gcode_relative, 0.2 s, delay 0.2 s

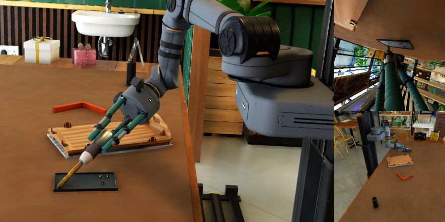R 490 -3 77, 52 73 -45, -62 -4 -78, 37. Base. Camera 337 1227 528, -1 -96 -28, -100 -1 6

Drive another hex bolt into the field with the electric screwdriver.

G91 G1 X0.4 Y0.1 Z-0.3 A2.4 B3.3 C-2.3 S19.7
